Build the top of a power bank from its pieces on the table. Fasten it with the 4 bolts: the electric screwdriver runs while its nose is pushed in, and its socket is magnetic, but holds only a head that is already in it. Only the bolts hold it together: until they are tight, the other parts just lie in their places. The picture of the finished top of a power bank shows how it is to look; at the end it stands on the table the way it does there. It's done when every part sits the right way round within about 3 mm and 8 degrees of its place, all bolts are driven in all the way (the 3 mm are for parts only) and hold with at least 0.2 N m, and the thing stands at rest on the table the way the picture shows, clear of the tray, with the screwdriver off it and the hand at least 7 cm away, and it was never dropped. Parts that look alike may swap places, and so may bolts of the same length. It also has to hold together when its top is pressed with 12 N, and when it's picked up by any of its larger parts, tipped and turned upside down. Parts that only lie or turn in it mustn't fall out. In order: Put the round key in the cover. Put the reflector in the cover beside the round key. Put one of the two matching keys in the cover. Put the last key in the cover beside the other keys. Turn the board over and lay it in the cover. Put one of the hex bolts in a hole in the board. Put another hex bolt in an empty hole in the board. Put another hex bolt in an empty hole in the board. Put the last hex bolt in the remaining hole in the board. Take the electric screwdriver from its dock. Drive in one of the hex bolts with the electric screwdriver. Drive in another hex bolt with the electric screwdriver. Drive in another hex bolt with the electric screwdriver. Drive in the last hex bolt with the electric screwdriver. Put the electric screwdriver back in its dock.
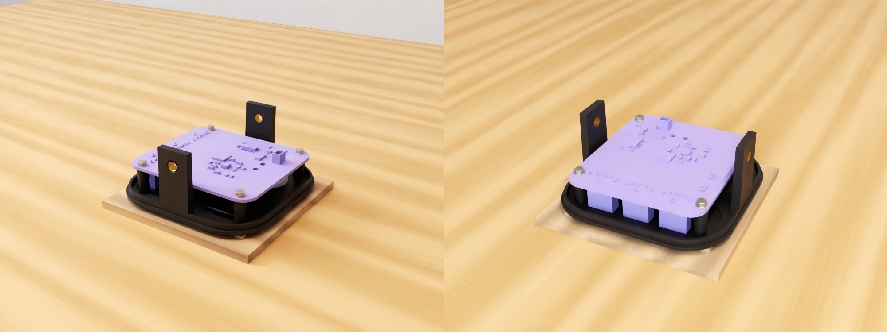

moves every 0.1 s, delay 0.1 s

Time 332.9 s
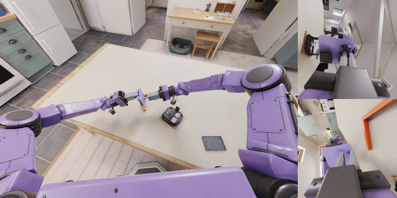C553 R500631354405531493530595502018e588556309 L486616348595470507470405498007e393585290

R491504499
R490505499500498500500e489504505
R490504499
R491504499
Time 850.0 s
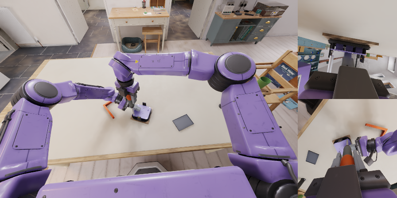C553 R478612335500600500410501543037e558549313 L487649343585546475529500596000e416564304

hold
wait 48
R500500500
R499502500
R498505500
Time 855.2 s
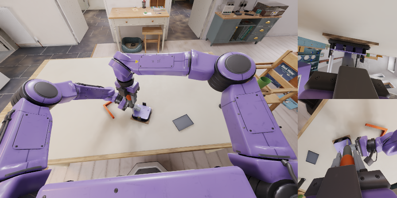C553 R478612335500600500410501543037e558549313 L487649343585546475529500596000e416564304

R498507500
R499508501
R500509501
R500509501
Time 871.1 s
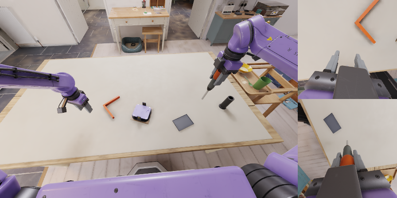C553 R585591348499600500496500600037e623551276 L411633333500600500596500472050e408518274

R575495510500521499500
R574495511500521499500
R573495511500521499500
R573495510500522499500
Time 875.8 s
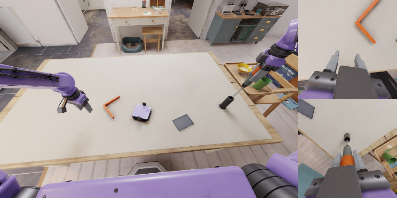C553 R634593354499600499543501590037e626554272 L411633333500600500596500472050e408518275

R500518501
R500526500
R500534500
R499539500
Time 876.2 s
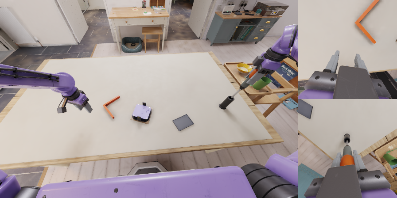C553 R634600354500600499543501590037e627556272 L411633333500600500596500472050e408518274

R499543500
R499544499
R499539499
R498532499
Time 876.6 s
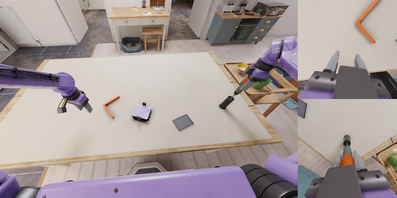C553 R633613354500600499543501590037e628560271 L411633333500600500596500472050e408518274

R498525500
R498520500
R499515500
R500510499
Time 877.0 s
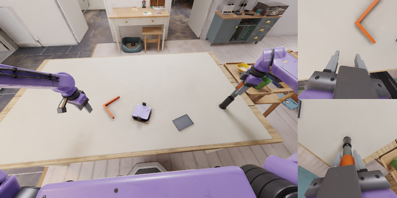C553 R633620354500600499543501590037e628562271 L411633333500600500596500472050e408518275

R500506499
R500504500
R500502501
hold
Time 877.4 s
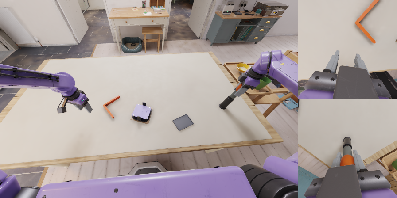C553 R633622354499600499543501590037e628563271 L411632333500600500596500472050e408518275

R500500501501500499500
hold
hold
R500500501501500500500
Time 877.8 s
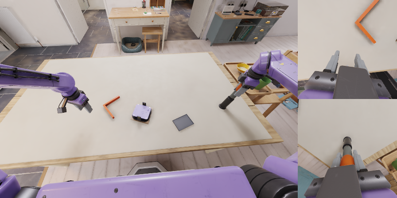C553 R633622354500600499543501590037e628562271 L411633333500600500596500472050e408518275

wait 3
R500501501501500500519
hold
R500501501
hold
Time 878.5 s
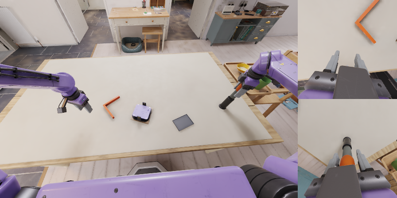C553 R633622354500600500543500590056e628563271 L411633333500600500596500472050e408518275

hold
hold
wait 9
R500496500500500500503
R500489499
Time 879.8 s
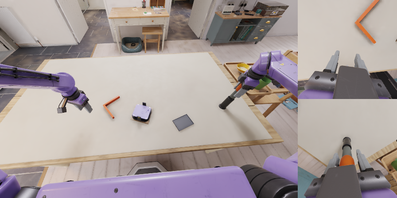C553 R633622354500600500543500590057e628563271 L411633333500600500596500472050e408518275

R499477499500500500507
R498463498
R498452499500500500504
R498446500
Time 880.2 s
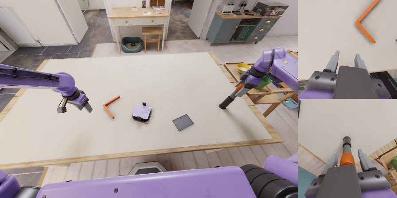C553 R633616354500600500543500590070e628561270 L411633333500600500596500472050e408518275

R499448500
R500456500
R502468500
R501481500
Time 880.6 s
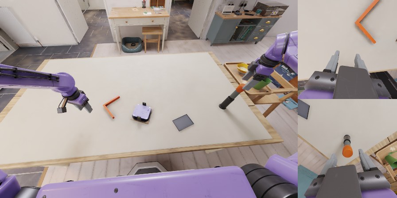C553 R633602354500600500543500590070e627557271 L411633333500600500596500472050e408518275

hold
hold
R500499500
hold
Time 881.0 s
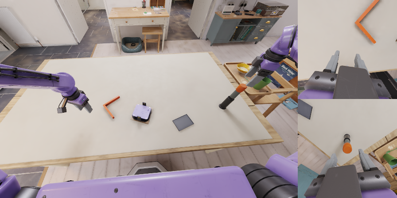C553 R633597354500600500543500590070e627555272 L411633333500600500596500472050e408518275

hold
hold
hold
hold
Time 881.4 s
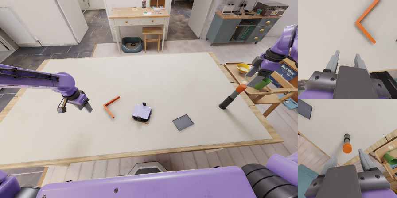C553 R633597354500600500543500590070e627555272 L411633333500600500596500472050e408518275

hold
hold
hold
hold
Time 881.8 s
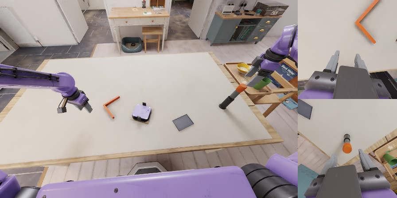C553 R633597354500600500543500590070e627555272 L411633333500600500596500472050e408518275

done
